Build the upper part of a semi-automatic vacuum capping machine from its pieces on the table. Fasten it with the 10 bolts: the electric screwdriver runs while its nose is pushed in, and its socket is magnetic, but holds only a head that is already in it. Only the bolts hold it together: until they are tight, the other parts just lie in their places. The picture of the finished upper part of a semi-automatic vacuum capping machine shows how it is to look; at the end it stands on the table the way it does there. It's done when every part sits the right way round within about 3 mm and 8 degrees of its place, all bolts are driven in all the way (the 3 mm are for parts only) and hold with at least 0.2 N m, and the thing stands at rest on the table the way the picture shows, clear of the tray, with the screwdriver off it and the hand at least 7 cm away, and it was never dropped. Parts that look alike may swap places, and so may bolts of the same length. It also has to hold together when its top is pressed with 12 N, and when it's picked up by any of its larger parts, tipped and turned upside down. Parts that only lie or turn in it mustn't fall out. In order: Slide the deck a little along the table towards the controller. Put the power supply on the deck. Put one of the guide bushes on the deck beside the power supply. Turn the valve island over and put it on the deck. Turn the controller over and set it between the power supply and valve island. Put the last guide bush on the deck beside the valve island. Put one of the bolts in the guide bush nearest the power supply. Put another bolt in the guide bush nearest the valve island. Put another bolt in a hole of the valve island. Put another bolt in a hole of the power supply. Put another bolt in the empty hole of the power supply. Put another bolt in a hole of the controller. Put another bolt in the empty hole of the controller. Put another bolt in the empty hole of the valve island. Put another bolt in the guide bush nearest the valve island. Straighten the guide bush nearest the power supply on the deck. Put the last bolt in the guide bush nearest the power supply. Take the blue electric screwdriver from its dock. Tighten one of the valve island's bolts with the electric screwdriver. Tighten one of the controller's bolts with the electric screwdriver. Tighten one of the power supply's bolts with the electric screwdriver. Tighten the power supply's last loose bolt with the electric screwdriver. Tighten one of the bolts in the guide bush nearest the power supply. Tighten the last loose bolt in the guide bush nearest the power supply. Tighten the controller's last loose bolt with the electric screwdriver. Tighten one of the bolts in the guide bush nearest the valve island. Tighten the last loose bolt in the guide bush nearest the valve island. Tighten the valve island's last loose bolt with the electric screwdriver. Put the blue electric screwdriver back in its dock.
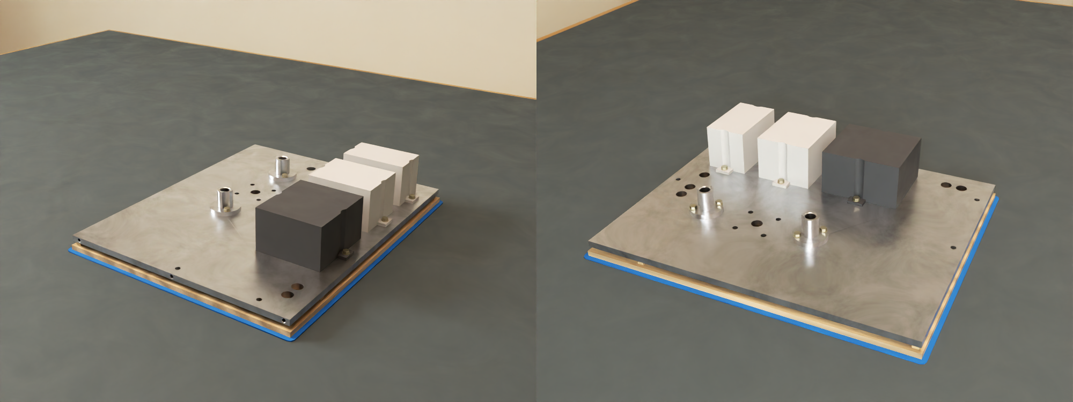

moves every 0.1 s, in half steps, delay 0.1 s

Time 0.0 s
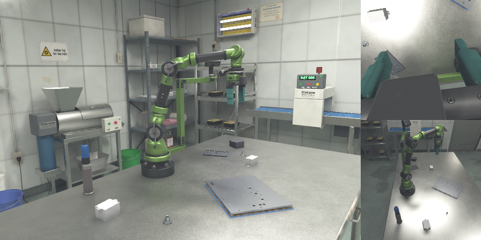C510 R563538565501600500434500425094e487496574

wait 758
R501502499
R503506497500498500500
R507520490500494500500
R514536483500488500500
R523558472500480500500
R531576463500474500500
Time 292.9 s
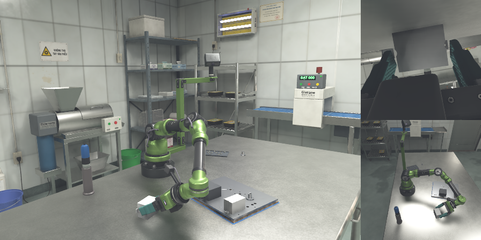C510 R469617474426550545449501414078e513551517

R500500500500500500460
R500500500500500500490
R500500500500500500490
R500500500500500500490
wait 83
R500498500
R500494500
R501480501499500499500
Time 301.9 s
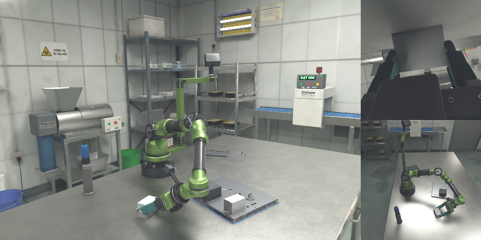C510 R469617474426551545449501414066e513551517

R506464503494500497500e507474516
R518446504489500491500
R533436507483502486500
R549436510475504477500
R562446514468506470500
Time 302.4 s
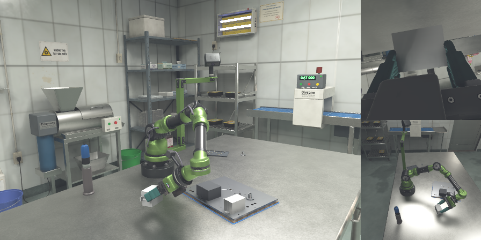C510 R474605475431561539448496415066e514541522

R576464517460508463500
R586478519456510459500
R593488520455510455500e484422583
R595494519453512453500
R598498519455512452500
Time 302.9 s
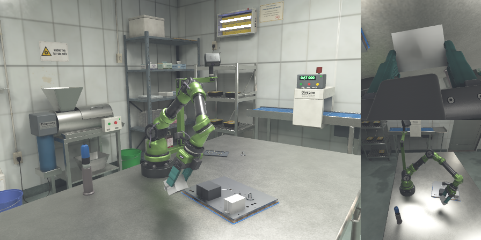C510 R496598480462592513438485423066e512517541

R599498517458512449500
R598500516459512448500
R596502514461514449500
R592508516463512449500
R585516514468510453500
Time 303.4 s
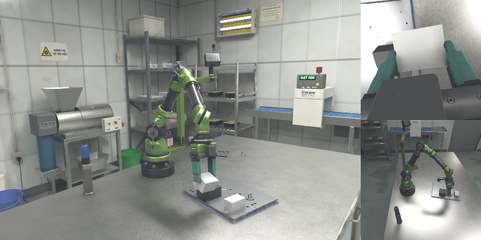C510 R522598484507597477423490437066e501503560

R565528511475508463500
R544538507483504474500
R523544503489502486500
R508544500
R501540499499500499500
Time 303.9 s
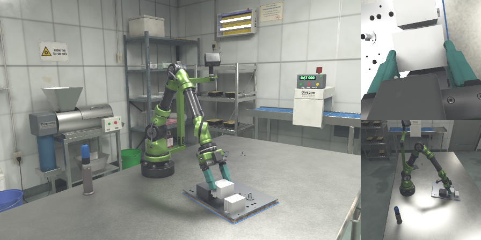C510 R535607486529587459418500443066e496501559

R500530500
R500518500
hold
R500502500
hold
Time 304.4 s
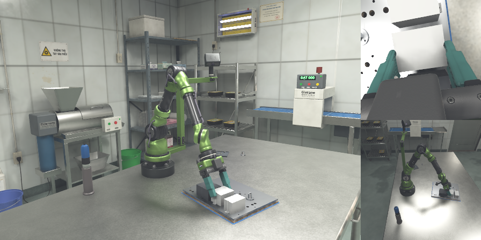C510 R535613486529586459418500443066e495503552

hold
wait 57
R499502501
R499504501499498499500
R499506501
R500504500
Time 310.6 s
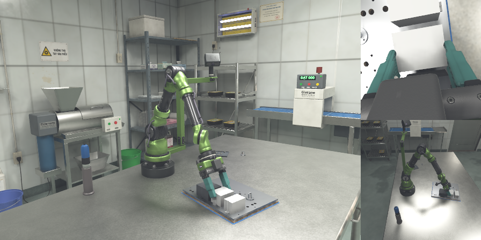C510 R535614486529586459418500442066e494503551

R500504500
R500504500
hold
hold
hold
hold
